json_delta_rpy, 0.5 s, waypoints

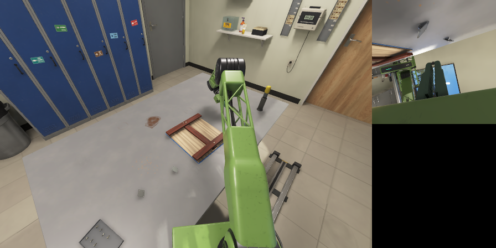R 878 -209 91, -83 -34 -45, 38 -92 0, 6. Base. Head -5 42. Camera 23 187 748, 74 -7 -67, -9 -100 0

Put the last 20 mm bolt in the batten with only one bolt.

{"arm": {"position": {"x": 0.4, "y": 0.3, "z": -0.6}, "rotation": {"roll": 0.0, "pitch": 0.1, "yaw": 0.1}, "grip": 0.00}, "base": {"forward": -16.9, "left": 18.5, "turn_left": -7.9}, "head": {"pan": 0.1, "tilt": 0.1}}
